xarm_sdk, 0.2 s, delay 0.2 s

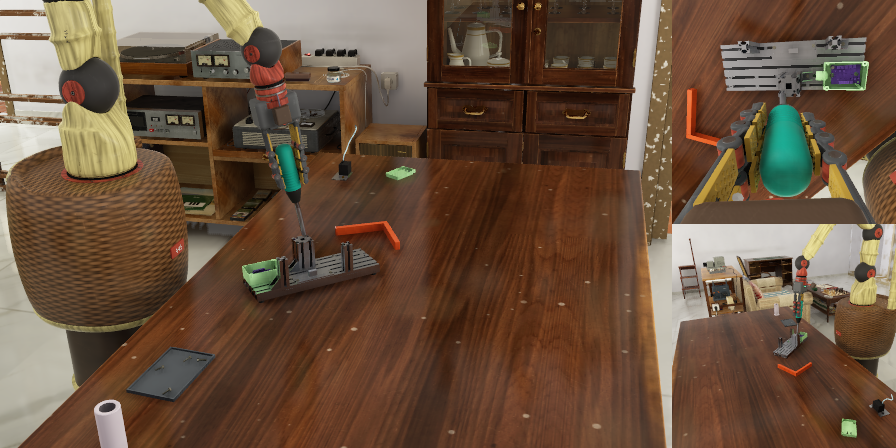R 486 17 233, 13 7 -99, -74 -66 -14, 36. Base. Camera 1083 -1502 809, -29 87 -39, 95 29 -4
arm.set_servo_cartesian([486.2, 16.7, 233.3, -171.7, -1.8, -48.3])
arm.set_gripper_position(230)
base.move(0.0, 0.0, 0.0)

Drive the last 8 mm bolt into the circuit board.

arm.set_servo_cartesian([486.1, 16.7, 234.1, -171.8, -1.8, -48.3])
arm.set_gripper_position(1)
